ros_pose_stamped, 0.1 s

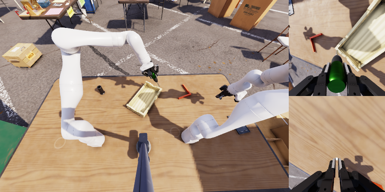R 348 -628 866, 27 -3 -96, -59 78 -20, 6. L 478 -93 985, -3 -43 -90, -9 90 -42, 32. Camera -90 -2 1573, 54 -2 -84, -3 -100 0
right_pose: {position: {x: 0.3478, y: -0.6277, z: 0.8660}, orientation: {x: -0.325, y: 0.935, z: -0.061, w: 0.125}}
right_gripper: {position: 0.0061}
left_pose: {position: {x: 0.4780, y: -0.0926, z: 0.9846}, orientation: {x: 0.040, y: -0.975, z: 0.217, w: 0.024}}
left_gripper: {position: 0.0324}

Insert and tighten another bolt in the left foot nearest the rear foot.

right_pose: {position: {x: 0.3910, y: -0.6029, z: 0.8731}, orientation: {x: -0.389, y: 0.912, z: -0.072, w: 0.108}}
right_gripper: {position: 0.0000}
left_pose: {position: {x: 0.4788, y: -0.0698, z: 1.0067}, orientation: {x: 0.041, y: -0.977, z: 0.209, w: 0.024}}
left_gripper: {position: 0.0000}
